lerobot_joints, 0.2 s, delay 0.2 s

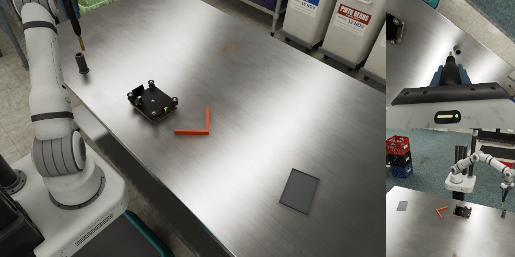R joints -55 43 56 0 81 22, 444 552 293, 0 0 -100, -55 84 1, 34. Torso joints 460. Base. Camera -43 -594 923, 47 46 -75, 70 -72 -1
{"j1.pos": -55.0, "j2.pos": 43.2, "j3.pos": 55.7, "j4.pos": 0.2, "j5.pos": 81.2, "j6.pos": 21.8, "grip.pos": 31, "t1.pos": 460.3, "forward.pos": 0.0, "left.pos": 0.0, "turn_left.pos": 0.0}

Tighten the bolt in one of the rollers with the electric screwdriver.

{"j1.pos": -47.5, "j2.pos": 33.9, "j3.pos": 72.3, "j4.pos": -0.2, "j5.pos": 73.9, "j6.pos": 21.8, "grip.pos": 0, "t1.pos": 460.4, "forward.pos": 0.2, "left.pos": 0.0, "turn_left.pos": 0.0}
